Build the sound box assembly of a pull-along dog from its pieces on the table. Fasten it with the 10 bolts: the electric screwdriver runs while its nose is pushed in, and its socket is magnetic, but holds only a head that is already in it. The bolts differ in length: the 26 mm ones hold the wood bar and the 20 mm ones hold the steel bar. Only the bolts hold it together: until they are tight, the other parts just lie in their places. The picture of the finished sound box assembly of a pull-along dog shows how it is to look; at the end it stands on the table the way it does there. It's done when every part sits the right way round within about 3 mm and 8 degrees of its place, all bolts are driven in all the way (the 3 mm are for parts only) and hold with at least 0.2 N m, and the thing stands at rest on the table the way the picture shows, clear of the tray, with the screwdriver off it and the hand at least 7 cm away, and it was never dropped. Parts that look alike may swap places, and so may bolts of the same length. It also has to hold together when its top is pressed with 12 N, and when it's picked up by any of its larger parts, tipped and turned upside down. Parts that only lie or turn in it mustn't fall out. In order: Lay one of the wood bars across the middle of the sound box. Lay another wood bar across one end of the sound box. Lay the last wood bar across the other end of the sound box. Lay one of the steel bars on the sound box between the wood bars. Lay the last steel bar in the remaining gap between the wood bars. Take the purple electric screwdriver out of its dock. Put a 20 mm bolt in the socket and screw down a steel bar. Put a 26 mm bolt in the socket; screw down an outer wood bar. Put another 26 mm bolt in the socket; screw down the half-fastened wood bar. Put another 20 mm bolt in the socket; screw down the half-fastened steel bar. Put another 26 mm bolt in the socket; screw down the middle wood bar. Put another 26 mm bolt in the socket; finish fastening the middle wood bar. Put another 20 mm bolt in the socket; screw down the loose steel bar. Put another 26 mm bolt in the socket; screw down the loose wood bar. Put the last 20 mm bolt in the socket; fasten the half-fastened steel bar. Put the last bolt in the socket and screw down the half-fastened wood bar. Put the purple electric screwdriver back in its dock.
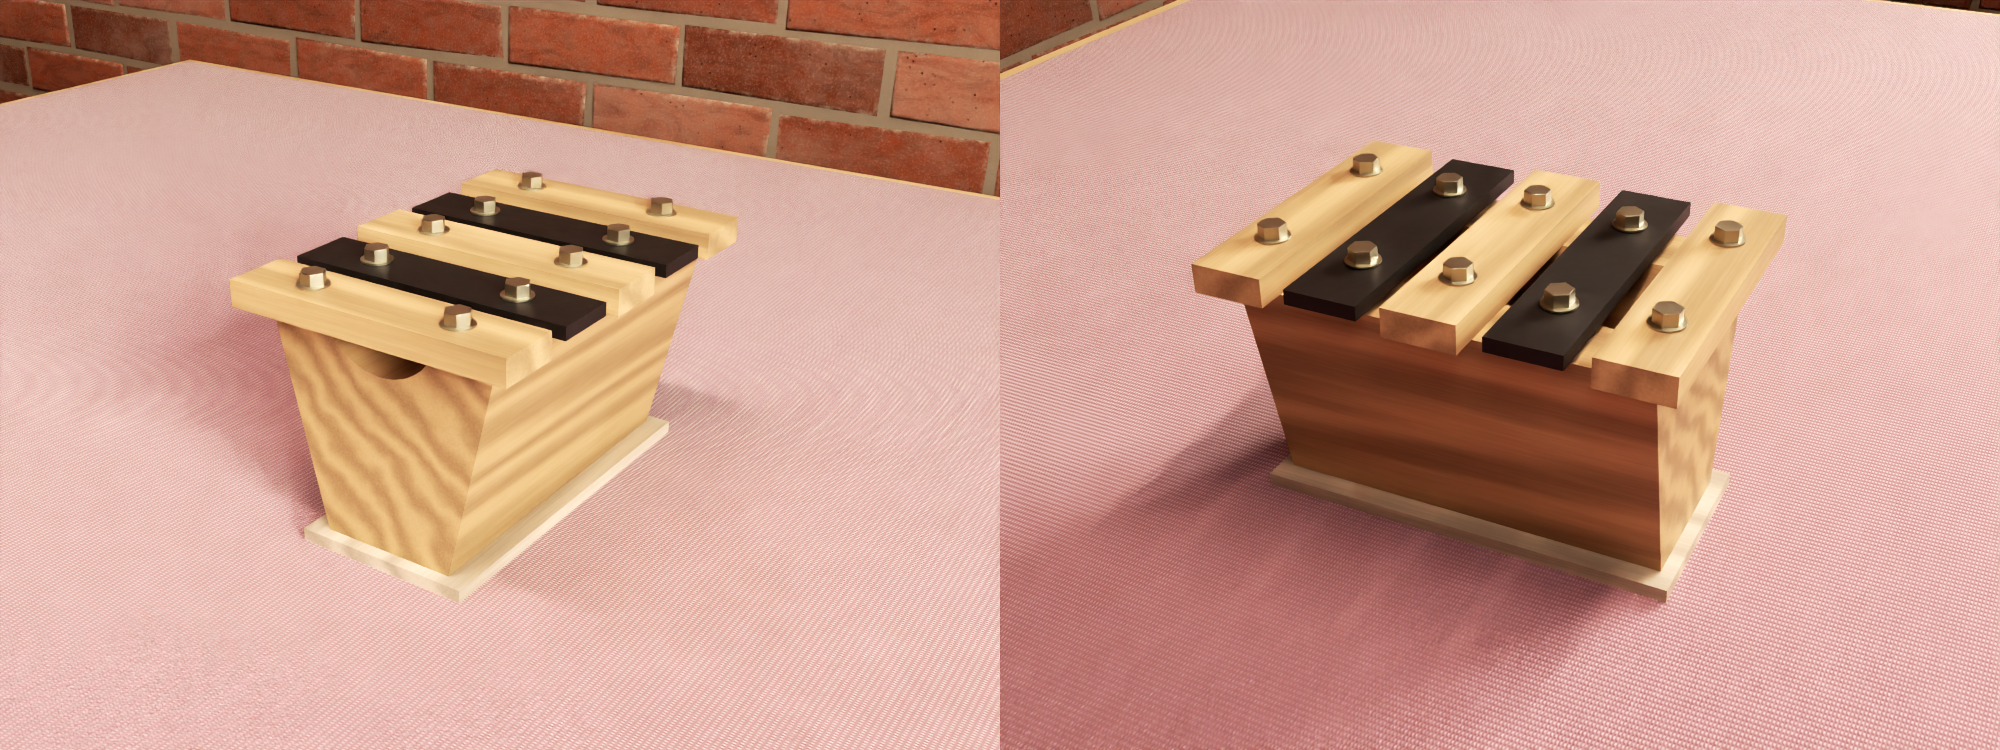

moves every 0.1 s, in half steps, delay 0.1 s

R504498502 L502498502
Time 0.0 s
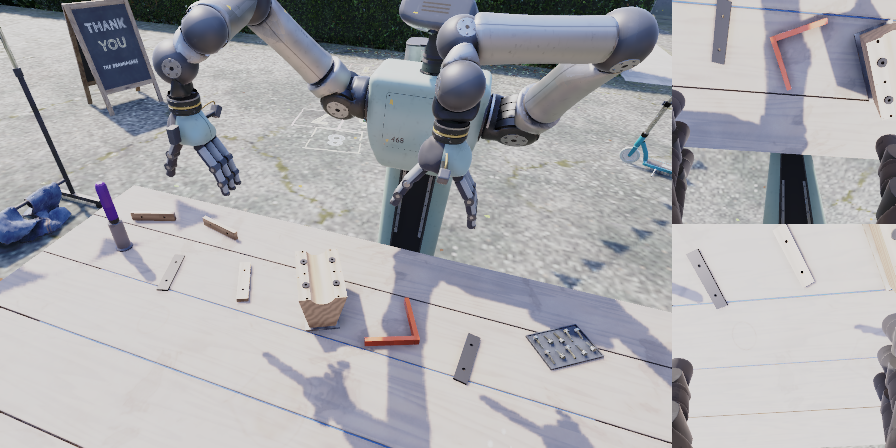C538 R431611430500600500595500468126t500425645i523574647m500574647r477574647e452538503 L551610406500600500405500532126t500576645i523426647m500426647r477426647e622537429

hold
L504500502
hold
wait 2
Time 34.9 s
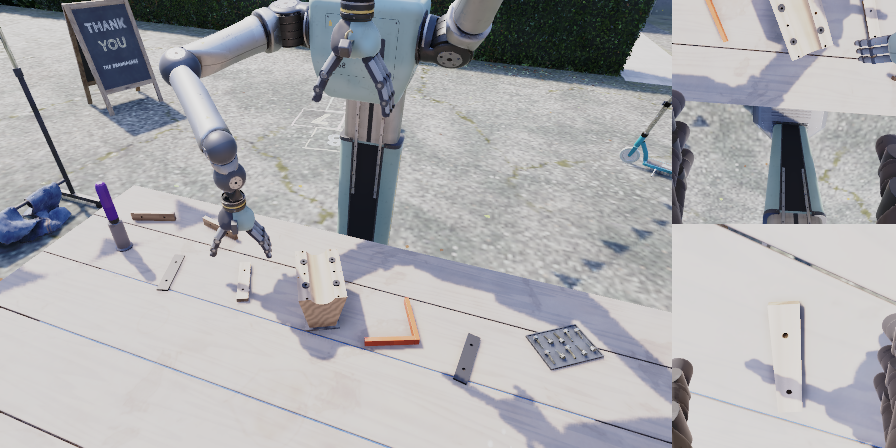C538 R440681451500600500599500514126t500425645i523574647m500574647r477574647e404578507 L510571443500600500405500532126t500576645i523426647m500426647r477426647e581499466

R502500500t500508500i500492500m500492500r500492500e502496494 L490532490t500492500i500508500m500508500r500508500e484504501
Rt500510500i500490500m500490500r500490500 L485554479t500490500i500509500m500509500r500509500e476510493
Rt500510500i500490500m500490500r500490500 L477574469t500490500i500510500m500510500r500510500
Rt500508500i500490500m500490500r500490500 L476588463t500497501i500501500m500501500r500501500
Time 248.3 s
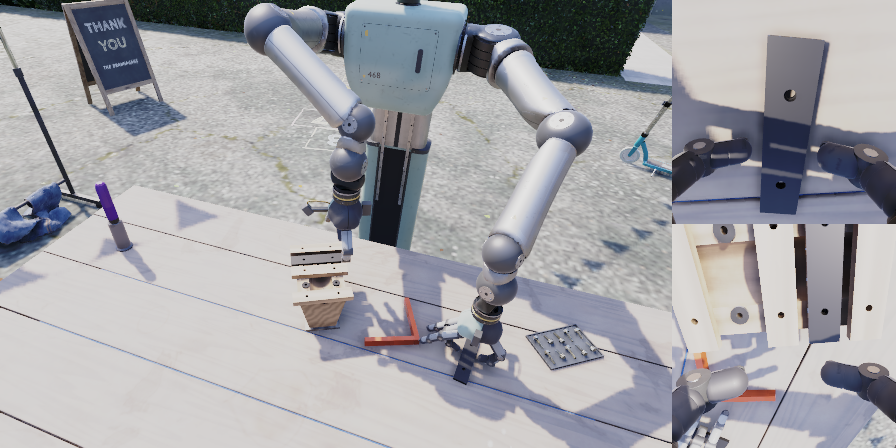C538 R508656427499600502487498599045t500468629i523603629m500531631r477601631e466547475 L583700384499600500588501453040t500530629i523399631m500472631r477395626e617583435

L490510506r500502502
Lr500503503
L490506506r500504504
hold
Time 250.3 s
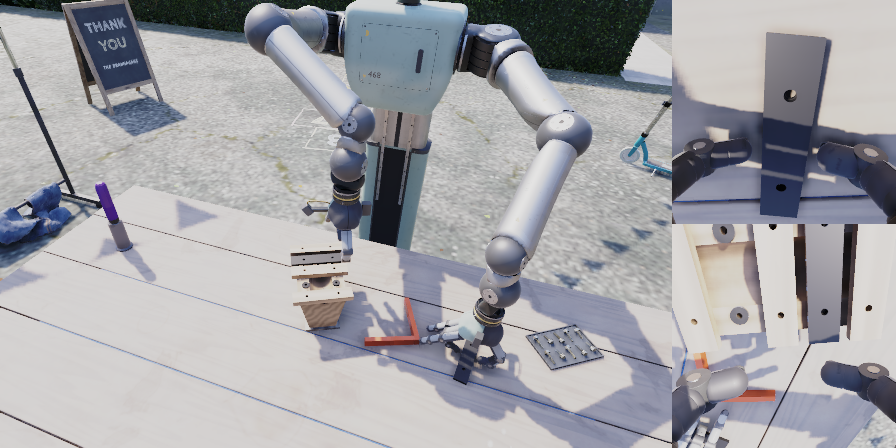C538 R508656427499600502487498599045t500468629i523603629m500531631r477601631e466547475 L583700384496600500588504452041t500530629i523399631m500472631r477395627e618584436

L494510506
L494510506
Lr500511509
Lr500512510
Lr500513510
Lr500513511
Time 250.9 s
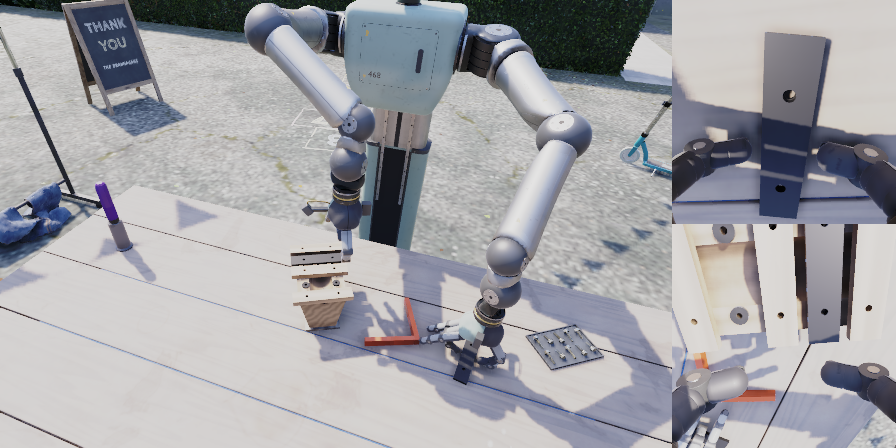C538 R508656427499600502487498599045t500468629i523603629m500531631r477601631e466547475 L583701384495600501588504452041t500530629i523399631m500472631r477395627e618584436

Lr500514511
L494510506
Lr500514511
Lt500496500i500498498m500503500r500505505
Lt500494500m500505500r500502502
Lm500505500
Li500498498m500505500r500503503
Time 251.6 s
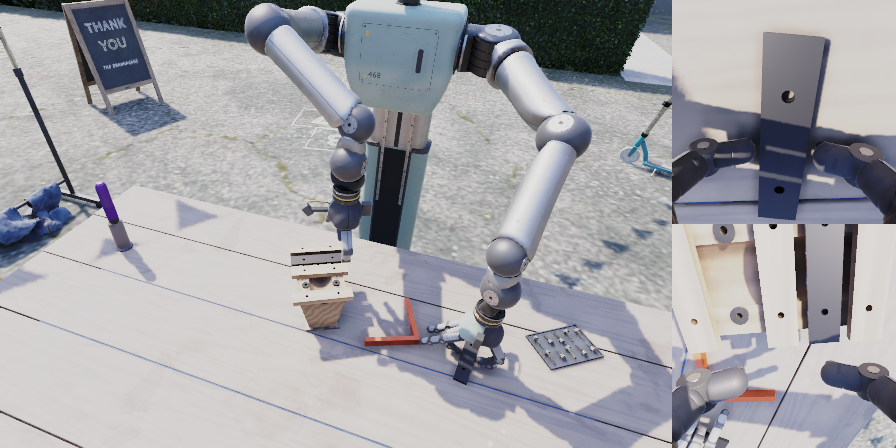C538 R508656426499600502487498599045t500468629i523603629m500531631r477601631e466547475 L583701384496600501588504452034t500527629i523399631m500475631r477394626e618585436

Lt500497500m500505500
Lm500505500
Lt500497499m500501500
Lt500496500m500500499
Lt500496500
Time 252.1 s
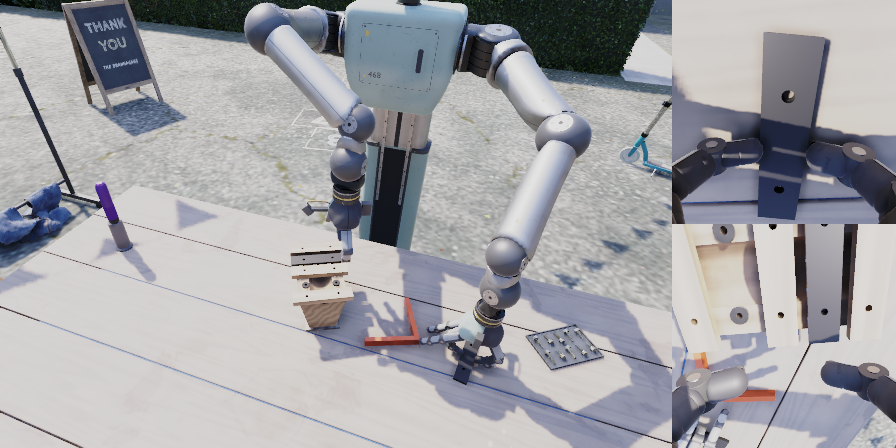C538 R508656427499600502487498599045t500468629i523603629m500531631r477601631e466547475 L583701384496600500588504453026t500523629i523400631m500479631r477394626e617584436

Lt500496500
Lt500498498i500498498m500506498r500504504
Li500499499r500506505
Li500500499r500506506
Li500500499r500507506
Lt500497499i500500499m500507498r500506505
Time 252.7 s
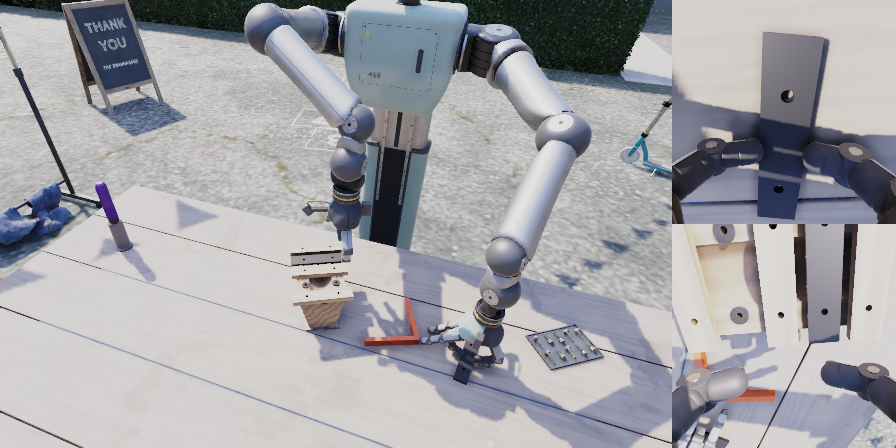C538 R508656427499600502487498599045t500468629i523603629m500531631r477601631e466547475 L583701384496600500588504453024t500521629i523401633m500479630r477394626e617584436

Lm500507497r500506506
Lt500496498i500498498m500508497
Lt500495498m500509496
Li500497498m500510496r500507506
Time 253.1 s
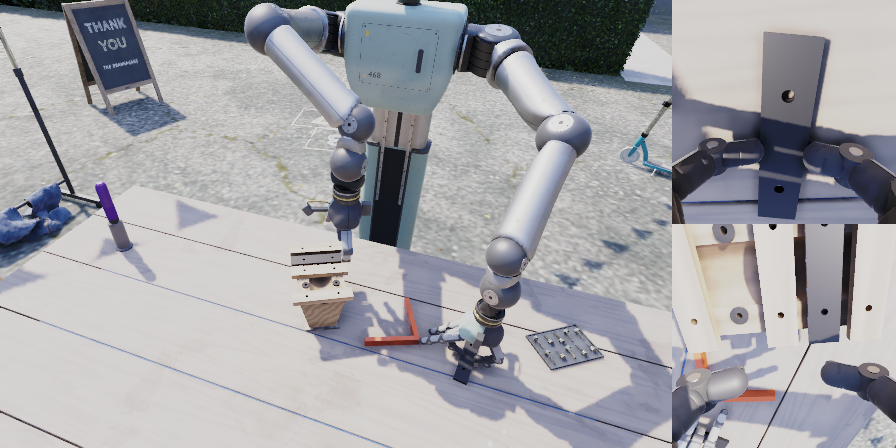C538 R508656427499600502487498599045t500468629i523603629m500531631r477601631e466547475 L583701384496600500588504453024t500521629i523405636m500479630r477394626e617584436

Lt500494497m500511495r500508507
Lm500512495
Lt500493496i500498499m500513494r500506505
hold
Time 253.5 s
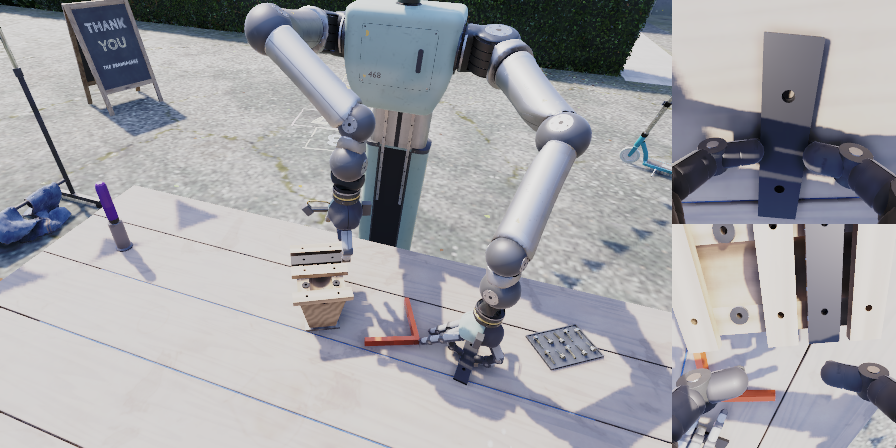C538 R508656427499600502487498599045t500468629i523603629m500531631r477601631e466547475 L583701384496600500588504453024t500521629i523404635m500480631r477394626e617584436

Lt500492496m500514493
Lt500491496i500501501m500515493r500507506
Li500503502m500516492
Lt500490495
Li500501501m500517491r500508507
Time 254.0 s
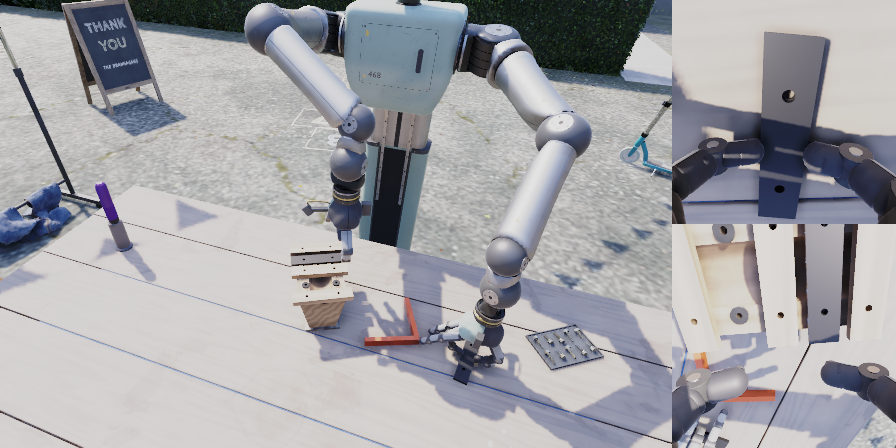C538 R508656427499600502487498599045t500468629i523603629m500531631r477601631e466547475 L583701384496600500588504453024t500521629i523406636m500480631r477394626e617584436

Li500503502m500518491
Lt500489494i500503502m500519490
Lt500488494i500501501
Li500502501m500520489
Lt500487493i500501501m500521488
Li500501500
Lt500486492i500501501m500522487
Li500499499m500523487
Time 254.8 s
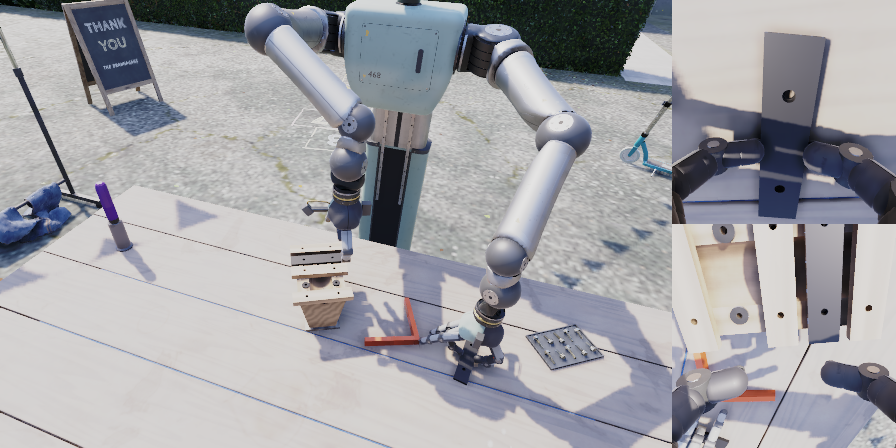C538 R508656427499600502487498599045t500468629i523603629m500531631r477601631e466547475 L583701384496600500588504453024t500521629i523408638m500480631r477394626e617584436

Lt500485492i500498499m500523486
Lt500485491m500524485
Lt500484491i500499499
Lm500525484
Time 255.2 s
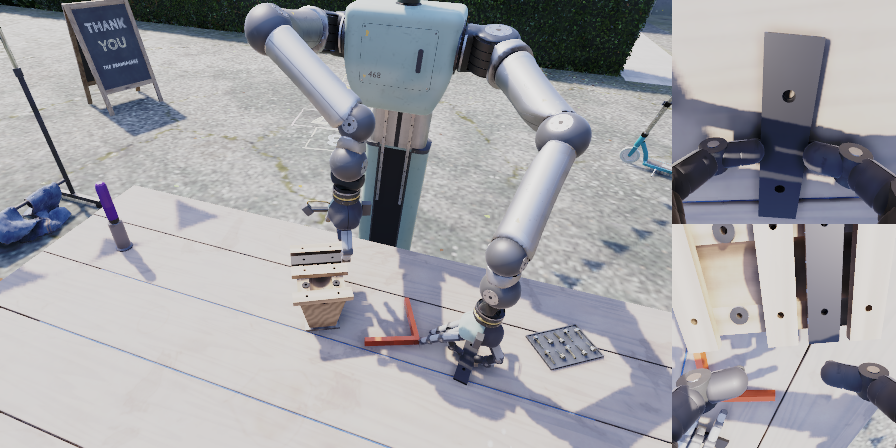C538 R508656427499600502487498599045t500468629i523603629m500531631r477601631e466547475 L583701384496600501588504453024t500521629i523408638m500480631r477394626e617584436

Li500502501m500526484
Lt500483490i500504502m500526483
Li500505503m500527483
Lt500482489i500506504m500528482
Li500507504m500528481
Lt500481488i500506504m500529480
Li500505503
Lt500480488i500506503m500530479
Li500505503
Li500506503
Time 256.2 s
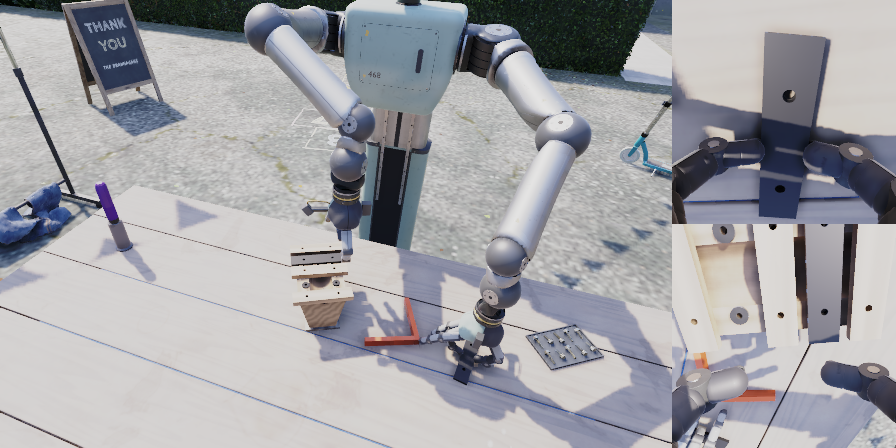C538 R508656427499600502487498599045t500468629i523603629m500531631r477601631e466547475 L583701384496600501588504453024t500521629i523411640m500480631r477394626e617584436

Li500507504
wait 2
Rt500501500m500498500
R498496502498508496500 L492508508
R498492500498520490500 L492502508t500480487
R498488500497536482500t500501500 L492490506i500507504
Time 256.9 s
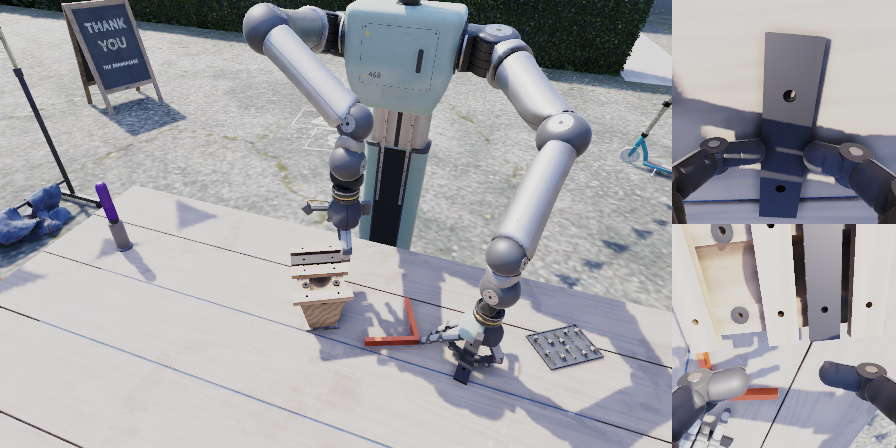C538 R508655426501600501492499600043t500469629i523603629m500530631r477601631e465547475 L583701384496600501588504453024t500522630i523412640m500480631r477395627e617584435

R498484500497550474500 L494476506
R500482502497558468500 L492460506496504496500i500505502m500529480r500506505
R502482506502562466500 L490448506498508502500i500503501r500506505e510466494
R502480506506566462500 L485444511502518510500i500503501r500506505
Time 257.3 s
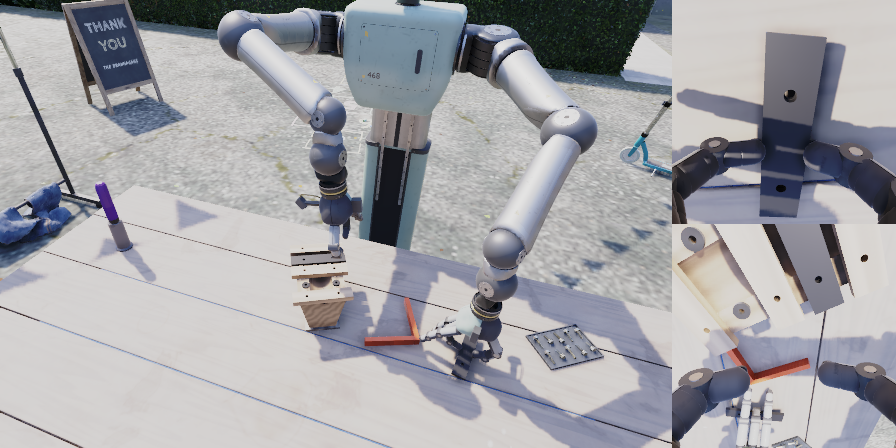C538 R509652426520598495530498595042t500469629i523603629m500529631r477601631e451551481 L581695384497600500587502451024t500522630i523419644m500481631r477402632e619581435

R502480502508564460500 L475444519503528520500i500503501r500507505
R500480502512562460500 L469446523503536528500i500502501r500507504
R500480502518562459500e442546545 L461450524502542536500r500507504
R500480502522560457500 L457454528500544540500r500507504e538486512
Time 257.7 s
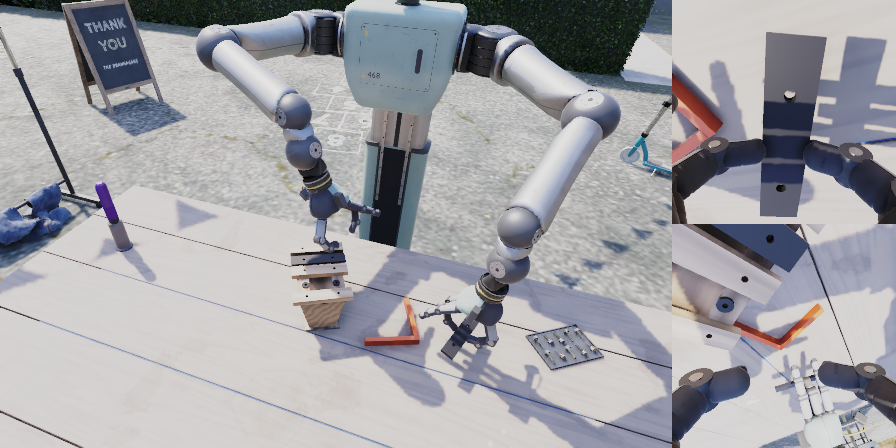C538 R510648426543589487568477570042t500469629i523603629m500529631r477601631e435561490 L575684388481598504572517433023t500522630i523422645m500481630r477410638e627574436

R500482502524556455500 L457454530496544540500r500506503
R500480502526554453500 L455450530492544542500r500506503
R500488506530552451500 L456456534492544544500r500505503
R502482500532546453500 L457452532488540546500
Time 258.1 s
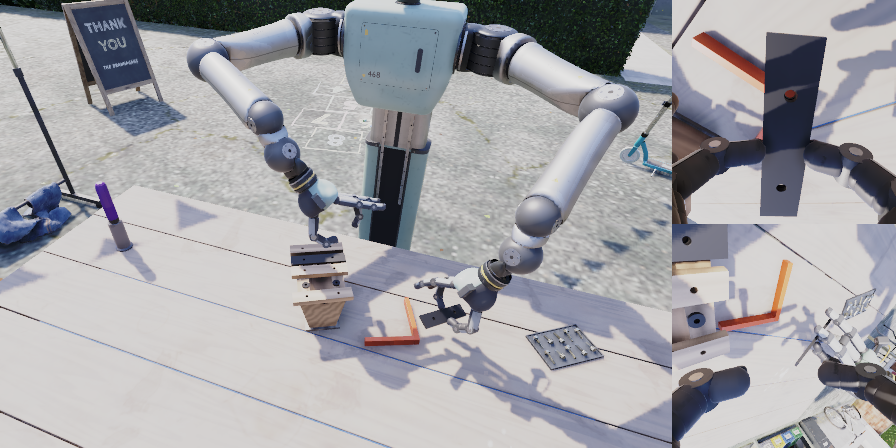C538 R510644425565574480576442530042t500469629i523603629m500529631r477601631e424571501 L565674394455588512538531413023t500522630i523422645m500481630r477417642e637571439

R502484500536544452500 L459456532486538545500r500503502
R502484500540542450500 L459458532482536547500r500503502
R500484502542536450500 L457456530480534547500t500479485
R500484502544534448500 L457454532478532547500
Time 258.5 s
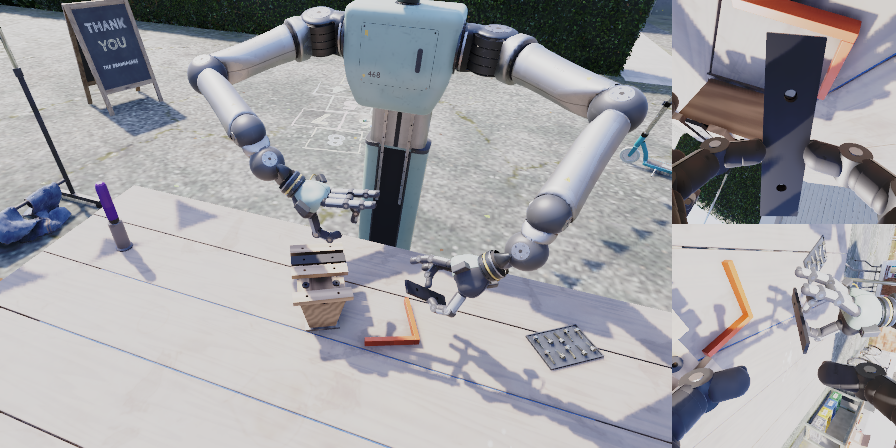C538 R511640425580554474552416487042t500469629i523603629m500529631r477601631e420583510 L555664401432571518501526404023t500522630i523422645m500481630r477421645e644573443

R502486502546530448500 L454452534476528549500
R502484502546526446500 L455454532474524551500
R504482502548522446500 L455454532474524551500m500528481
R502484500548518448500 L457456530472520549500
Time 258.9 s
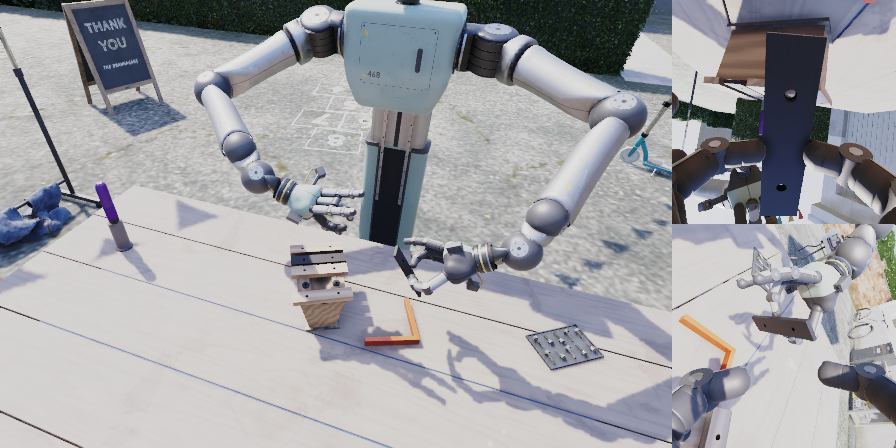C538 R512636425591530471511415449042t500469629i523603629m500529631r477601631e419595517 L545654408415546524475504403023t500522630i523422645m500481630r477422645e649577446

R504484500550514448500 L453454528470516551500
R504486500544508454500 L453456528470512551500
R504486502534506461500 L455458528470510551500
R502490502523504473500e512526505 L461464524472506545500
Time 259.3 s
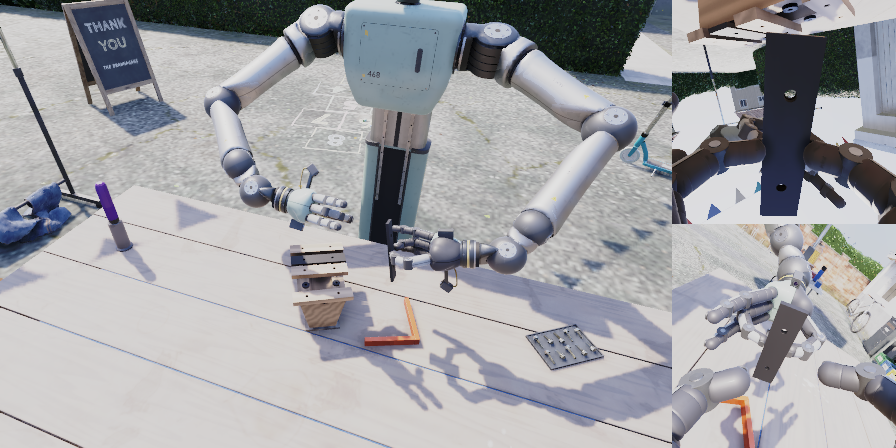C538 R512632424595507469479440423042t500469629i523603629m500529631r477601631e423606522 L534644414406518527468471410023t500522630i523422645m500481630r477422645e649585448

R502494502513502485500 L467470519478504535500
R502496502506500494500 L477476513485502523500
L488486509491500514500
L496494506496500508500
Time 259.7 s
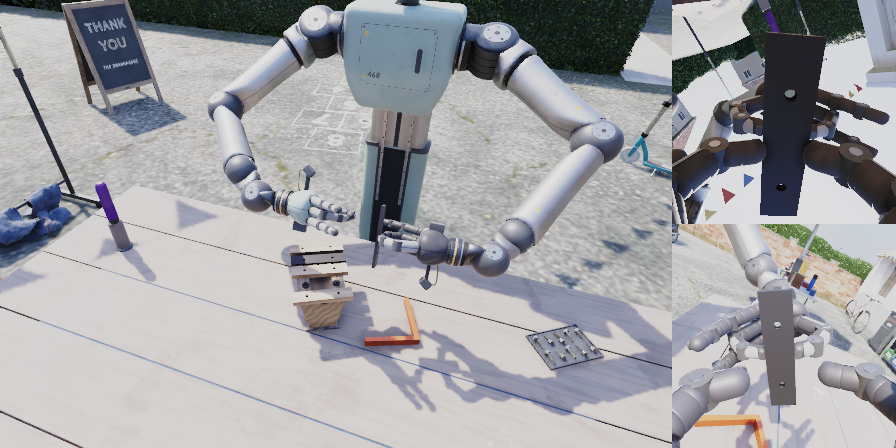C538 R513631424595500468472450418042t500469629i523603629m500529631r477601631e424610523 L528638417404500529475451417023t500522630i523422645m500481630r477422645e646593449

hold
hold
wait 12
Lm500528482
hold
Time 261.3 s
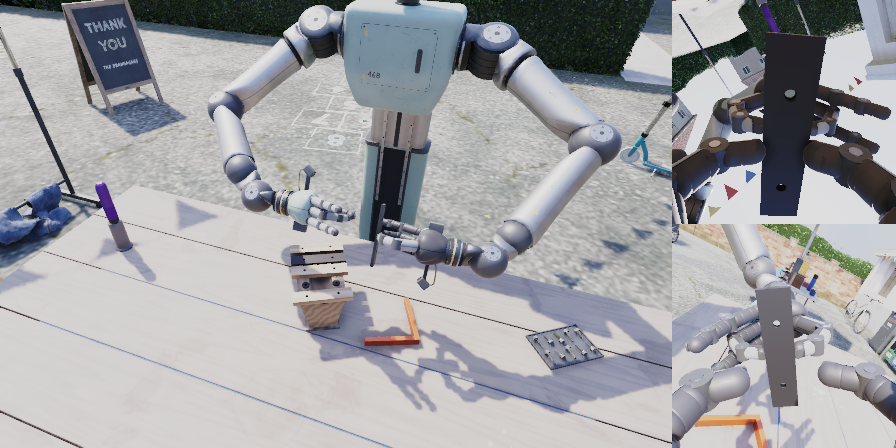C538 R513631424595500468472450418042t500469629i523603629m500529631r477601631e424610523 L528638417404498529476450417023t500522630i523422645m500481630r477422645e645594449

hold
hold
Lm500529481
hold
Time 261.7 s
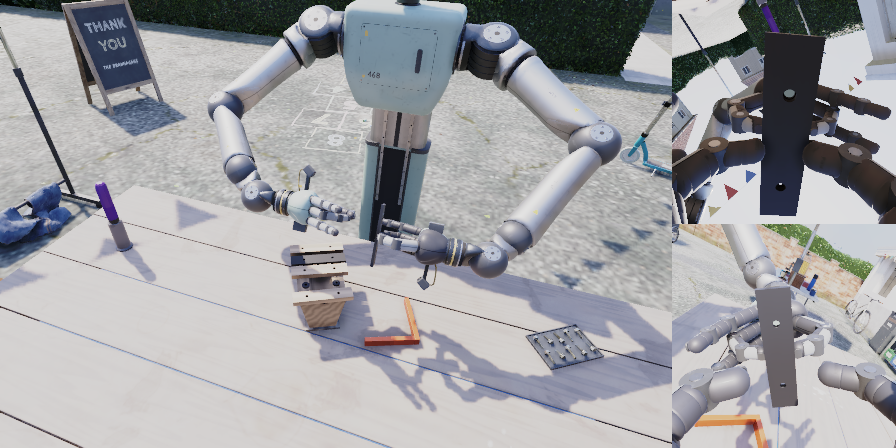C538 R513631424595500468472450418042t500469629i523603629m500529631r477601631e424610523 L528638417404498529476450417023t500521630i523422645m500480631r477422645e645594449

Lm500529480
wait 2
R502498502
R506502498
R512508493498500498500
